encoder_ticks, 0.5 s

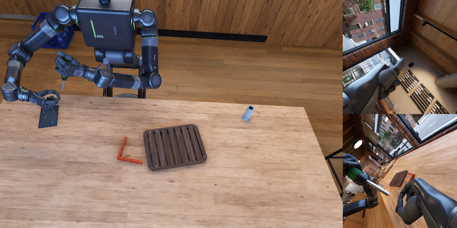R joints 40 52 -38 84 137 -71 8, 438 -184 982, -56 81 -15, 83 55 -13, 0, tips 18 42 106, 19 51 108, 7 45 63, -10 43 56, -22 42 51. L joints 43 7 -43 101 134 -23 5, 393 -141 1206, -51 -76 40, -85 38 -37, 0, tips 66 -94 79, 22 -38 73, 5 -35 71, -11 -29 64, -28 -40 73. Torso joints 284. Base. Camera 1212 330 1881, -61 3 -79, -2 100 6
2508,2640,1618,3007,3611,1240,2138,0,18,42,106,19,51,108,7,45,63,-10,43,56,-22,42,51,2539,2125,1559,3199,3573,1784,2106,0,66,-94,79,22,-38,73,5,-35,71,-11,-29,64,-28,-40,73,284,0,0,2048

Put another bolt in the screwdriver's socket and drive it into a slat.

2512,2640,1617,3026,3607,1255,2154,0,19,47,103,20,45,105,7,45,63,-10,43,56,-21,41,51,2558,2115,1555,3179,3574,1765,2109,0,64,-95,79,22,-40,68,5,-38,65,-11,-32,59,-28,-40,71,284,0,0,2048
